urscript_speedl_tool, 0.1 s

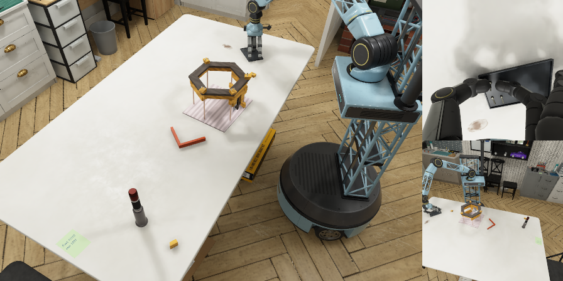R 264 1144 1861, 0 100 -2, 2 -2 -100, 9, tips 0 -17 158, 30 125 157, 0 15 160, -30 124 157. Base. Camera 1154, 0 73 68, 100 0 0

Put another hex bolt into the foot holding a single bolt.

speedl(in_tool([0.000, 0.000, 0.000, 0.00, 0.00, 0.00]), a=5)
rq_move(247)
set_thumb([0.000, 0.032, -0.004])
set_index([0.000, 0.000, 0.000])
set_middle([0.000, -0.040, 0.001])
set_ring([0.000, 0.000, 0.000])
set_base([0.000, 0.000, 0.00])
